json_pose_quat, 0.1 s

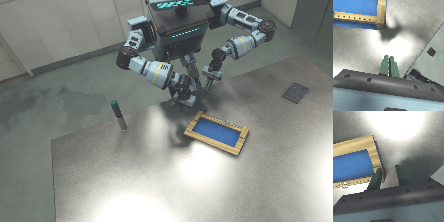R 554 -172 91, 1 -1 -100, -77 -64 0, 39. L 430 13 76, 28 -50 -82, -87 -49 0, 4. Base. Camera 1461 -470 1197, -65 13 -75, 33 93 -12
{"right": {"position": [0.554, -0.172, 0.091], "rotation": [0.001, 0.906, -0.422, 0.004], "gripper": 0.039}, "left": {"position": [0.430, 0.013, 0.076], "rotation": [0.151, 0.825, -0.480, 0.258], "gripper": 0.004}, "base": [0.000, 0.000, 0.000]}

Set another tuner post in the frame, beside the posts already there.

{"left": {"rotation": [0.152, 0.825, -0.480, 0.258], "gripper": 0.000}, "base": [0.002, 0.020, 0.000]}
